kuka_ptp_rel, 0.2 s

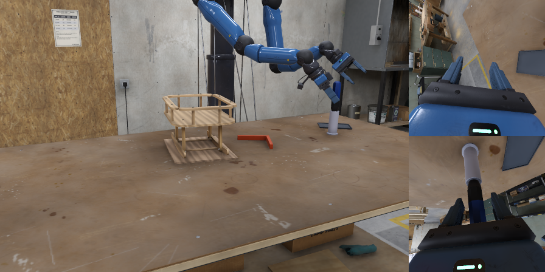R joints -25 42 46 19 -53 -32, 700 144 160, 40 48 -78, -77 64 0, 62. L joints 15 5 110 0 -59 113, 619 357 242, 79 21 -57, -41 -51 -76, 62. Torso joints 724. Base. Camera 1851 -1003 406, -88 40 -26, 41 91 0

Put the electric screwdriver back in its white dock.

R: PTP_REL {A1 0.60, A2 -3.63, A3 9.78, A4 -0.90, A5 -6.01, A6 1.66}
R: GRIP(62.9)
L: PTP_REL {A1 -0.03, A2 -0.03, A3 0.06, A4 -0.03, A5 -0.02, A6 0.02}
